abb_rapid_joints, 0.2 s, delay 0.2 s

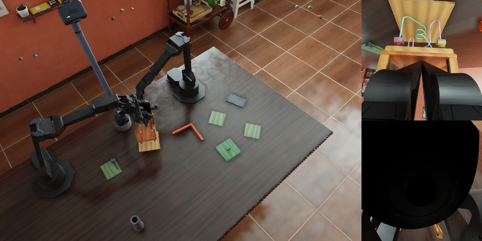R joints 75 17 69 -4 55 6, 218 80 267, 21 60 -77, 94 -34 -1, 36. L joints 93 4 121 -62 50 -77, 173 69 119, 65 -37 -66, 51 86 1, 0. Camera 941 -272 1317, -46 34 -82, 63 77 -3
T_ROB_R: MoveAbsJ [75.0,16.7,68.5,-3.5,55.2,6.1], vmax, fine, tool0;
T_ROB_R: g_MoveTo 35.8;
T_ROB_L: MoveAbsJ [93.4,3.6,120.7,-61.8,49.5,-77.4], vmax, fine, tool0;
T_ROB_L: g_MoveTo 0.0;

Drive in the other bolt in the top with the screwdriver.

T_ROB_R: MoveAbsJ [74.6,16.3,68.8,-3.3,55.2,5.8], vmax, fine, tool0;
T_ROB_R: g_MoveTo 31.3;
